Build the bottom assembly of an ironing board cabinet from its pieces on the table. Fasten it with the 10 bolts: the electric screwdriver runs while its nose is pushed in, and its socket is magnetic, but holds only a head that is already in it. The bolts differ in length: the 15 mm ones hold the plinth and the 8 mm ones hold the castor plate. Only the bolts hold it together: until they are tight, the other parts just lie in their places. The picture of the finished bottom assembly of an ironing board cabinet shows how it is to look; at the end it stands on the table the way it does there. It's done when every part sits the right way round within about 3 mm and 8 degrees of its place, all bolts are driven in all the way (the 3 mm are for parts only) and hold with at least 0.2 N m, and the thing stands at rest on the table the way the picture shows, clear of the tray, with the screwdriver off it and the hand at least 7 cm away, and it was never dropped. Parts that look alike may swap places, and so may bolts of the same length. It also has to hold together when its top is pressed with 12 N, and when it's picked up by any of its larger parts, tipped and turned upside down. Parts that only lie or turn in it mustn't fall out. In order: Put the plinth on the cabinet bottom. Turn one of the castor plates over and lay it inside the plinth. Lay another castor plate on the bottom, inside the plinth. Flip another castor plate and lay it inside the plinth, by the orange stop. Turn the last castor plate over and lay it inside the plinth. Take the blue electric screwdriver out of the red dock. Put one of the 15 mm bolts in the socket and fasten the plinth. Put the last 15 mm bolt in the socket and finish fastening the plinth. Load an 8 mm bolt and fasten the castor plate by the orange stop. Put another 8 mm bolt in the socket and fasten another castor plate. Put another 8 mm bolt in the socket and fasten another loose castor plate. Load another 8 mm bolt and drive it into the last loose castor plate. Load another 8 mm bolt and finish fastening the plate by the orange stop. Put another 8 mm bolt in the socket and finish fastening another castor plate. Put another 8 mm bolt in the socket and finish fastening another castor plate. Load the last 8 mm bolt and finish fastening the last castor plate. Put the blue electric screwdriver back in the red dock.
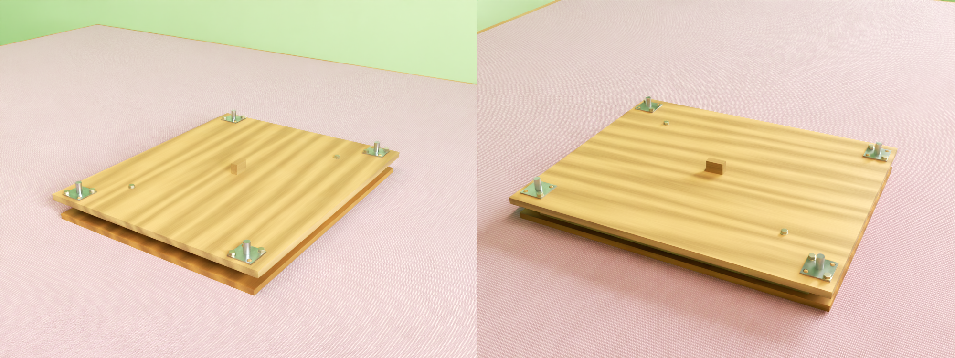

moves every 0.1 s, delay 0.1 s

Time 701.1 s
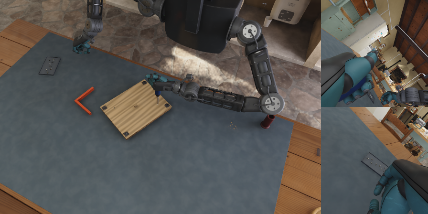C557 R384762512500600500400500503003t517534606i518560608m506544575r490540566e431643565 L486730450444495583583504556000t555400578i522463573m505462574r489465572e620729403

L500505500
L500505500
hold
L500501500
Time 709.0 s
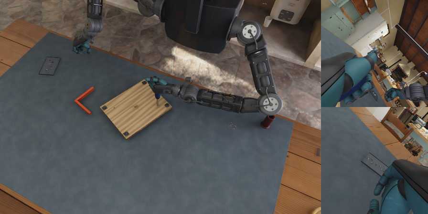C557 R384762512500600500400500503003t517534606i518560608m506544575r490540566e431643565 L486737451444497583583505556000t555400578i522463573m505463574r489465572e619731404

L500506500
hold
hold
L501506499
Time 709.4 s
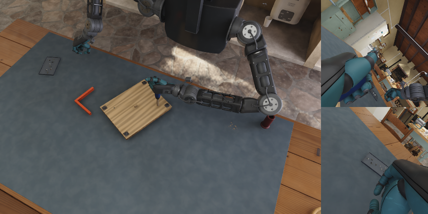C557 R384762512500600500400500503003t517534606i518560608m506544575r490540566e431643565 L486737451444497583583505556000t555400578i522463573m505463574r489465572e619731404

hold
hold
hold
hold
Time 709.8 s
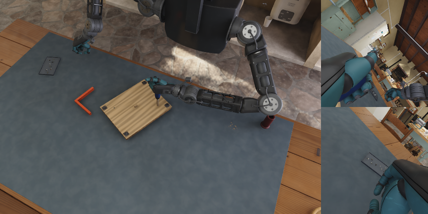C557 R384762512500600500400500503003t517534606i518560608m506544575r490540566e431643565 L486737451444497583583505556000t555400578i522463573m505463574r489465572e619731404

hold
hold
hold
L501506500
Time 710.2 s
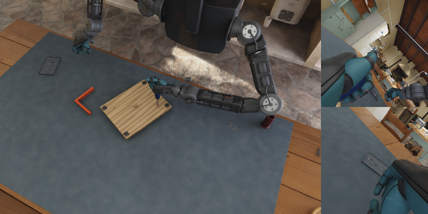C557 R384762512500600500400500503003t517534606i518560608m506544575r490540566e431643565 L486737451444497583583505556000t555400578i522463573m505463574r489465572e619731404

hold
hold
hold
hold
